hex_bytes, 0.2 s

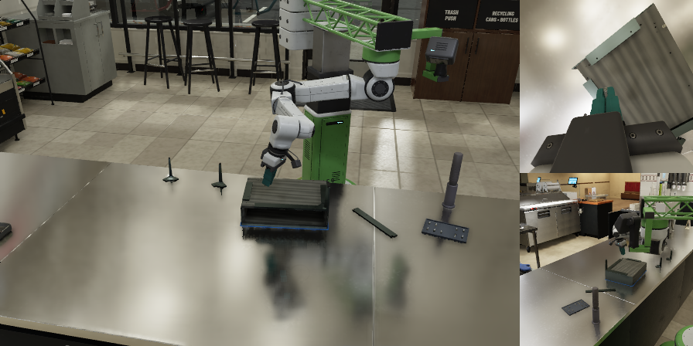R 23 804 1521, -25 96 13, 51 1 86, 6. Base. Camera 965, 0 45 89, 100 1 0

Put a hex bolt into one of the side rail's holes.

97777E95F7BD8E8914FFC800800800
